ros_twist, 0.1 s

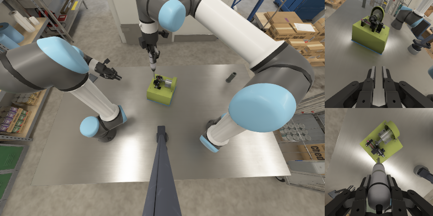R 395 37 394, 0 0 -100, -87 -50 0, 34. L 441 317 173, -27 -83 -48, -92 8 37, 13. Camera -102 -2 840, 39 -1 -92, -3 -100 0

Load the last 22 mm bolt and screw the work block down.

right_twist: {linear: {x: 0.004, y: 0.004, z: 0.004}, angular: {x: 0.00, y: 0.00, z: 0.00}}
right_gripper: {position: 0.024}
left_twist: {linear: {x: 0.028, y: 0.185, z: -0.046}, angular: {x: 0.60, y: 0.29, z: 0.84}}
left_gripper: {position: 0.013}
